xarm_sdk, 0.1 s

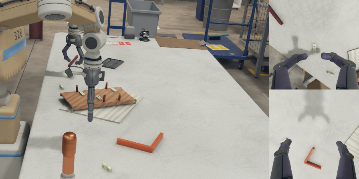R 370 -289 132, 0 0 -100, 0 100 0, 126, tips 0 -74 146, 0 74 147. L 300 376 67, 0 0 -100, 74 -67 0, 34, tips 0 26 130, 0 -25 131. Base. Camera 319 -1655 739, 13 92 -36, 99 -11 9
right.set_servo_cartesian([369.9, -289.4, 132.3, -179.9, -0.2, -179.9])
right.set_gripper_position(850)
right.move_thumb(0.0, -74.4, 146.1)
right.move_index(0.0, 73.7, 146.7)
left.set_servo_cartesian([299.8, 376.0, 66.5, -179.9, 0.0, 47.6])
left.set_gripper_position(227)
left.move_thumb(0.0, 25.5, 129.8)
left.move_index(0.0, -24.7, 130.7)
base.move(0.0, 0.0, 0.0)

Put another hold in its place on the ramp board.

right.set_servo_cartesian([370.3, -289.8, 132.0, -179.8, -0.1, -180.0])
right.move_index(0.0, 73.6, 146.8)
left.set_servo_cartesian([299.7, 376.3, 52.9, -180.1, 0.0, 47.4])
left.move_thumb(0.0, 25.7, 129.8)
left.move_index(0.0, -24.3, 130.6)
base.move(0.0, 0.3, 0.0)
